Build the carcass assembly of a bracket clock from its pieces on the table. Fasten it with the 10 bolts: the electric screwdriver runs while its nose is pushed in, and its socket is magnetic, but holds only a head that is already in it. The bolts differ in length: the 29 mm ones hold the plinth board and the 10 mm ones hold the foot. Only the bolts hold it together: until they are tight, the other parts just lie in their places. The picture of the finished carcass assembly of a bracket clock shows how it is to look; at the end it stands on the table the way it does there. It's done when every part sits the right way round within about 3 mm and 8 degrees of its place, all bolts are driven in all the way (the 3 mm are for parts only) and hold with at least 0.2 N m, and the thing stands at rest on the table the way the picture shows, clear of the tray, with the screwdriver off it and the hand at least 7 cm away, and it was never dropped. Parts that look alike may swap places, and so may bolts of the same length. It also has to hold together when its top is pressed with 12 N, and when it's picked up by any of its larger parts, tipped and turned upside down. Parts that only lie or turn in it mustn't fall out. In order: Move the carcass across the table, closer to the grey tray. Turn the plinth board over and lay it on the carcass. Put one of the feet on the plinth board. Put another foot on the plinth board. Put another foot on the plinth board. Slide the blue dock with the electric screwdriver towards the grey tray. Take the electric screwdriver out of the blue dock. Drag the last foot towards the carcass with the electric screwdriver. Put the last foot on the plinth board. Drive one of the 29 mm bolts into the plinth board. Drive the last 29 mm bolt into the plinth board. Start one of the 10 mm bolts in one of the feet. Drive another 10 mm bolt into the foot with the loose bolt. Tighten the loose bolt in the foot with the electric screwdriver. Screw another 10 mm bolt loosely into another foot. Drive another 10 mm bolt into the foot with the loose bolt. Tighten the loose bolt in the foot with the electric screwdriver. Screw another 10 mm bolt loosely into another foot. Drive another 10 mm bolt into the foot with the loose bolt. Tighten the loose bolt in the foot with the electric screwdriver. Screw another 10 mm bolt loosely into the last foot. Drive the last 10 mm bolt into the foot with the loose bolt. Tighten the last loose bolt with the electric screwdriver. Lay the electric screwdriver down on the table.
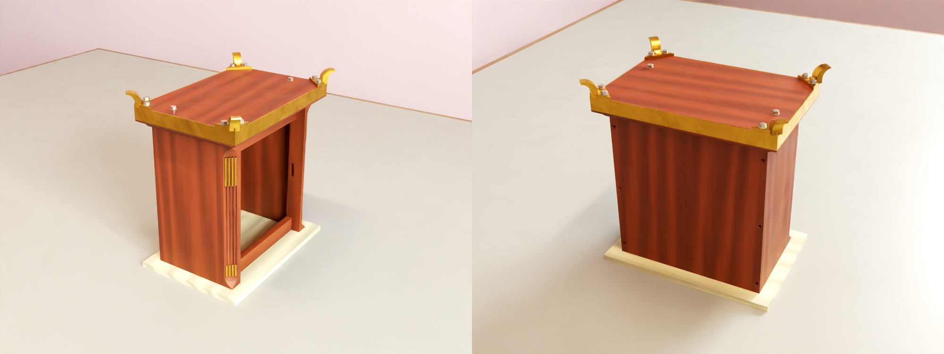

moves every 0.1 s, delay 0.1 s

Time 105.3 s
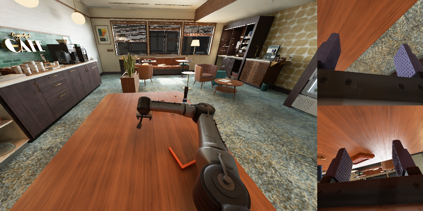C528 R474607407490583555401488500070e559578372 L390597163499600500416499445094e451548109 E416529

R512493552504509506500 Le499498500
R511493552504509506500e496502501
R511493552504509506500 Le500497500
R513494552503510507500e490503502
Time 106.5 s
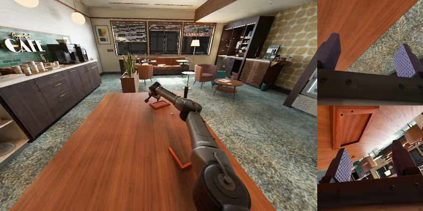C528 R490598473493573569415459535070e539576375 L390598163500600500416499445094e451548109 E416529

R504497520503503503500
R501499509502502501500
R500499502
hold
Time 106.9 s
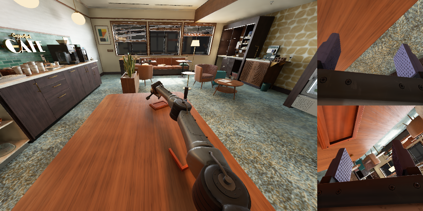C528 R492598483493570571420454538070e527574375 L390599163500600500416499445094e451549109 E416529

hold
hold
hold
hold
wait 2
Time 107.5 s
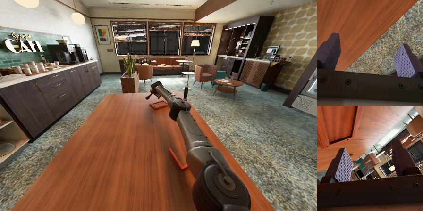C528 R492598483494570571420454538070e527574375 L390599163500600500416500445094e451549109 E416529

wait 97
R500502500500500500460
R500511501501500500500
R500520503502500500500
R500526504503500500500
R499526503503500500500
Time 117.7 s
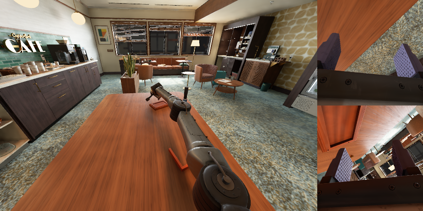C528 R492602483494569572420453537070e528576375 L390599163500600500416500445094e451549109 E416529

R500526503503500501500
R500525503502500501500
R500522503502500500500
R499518502
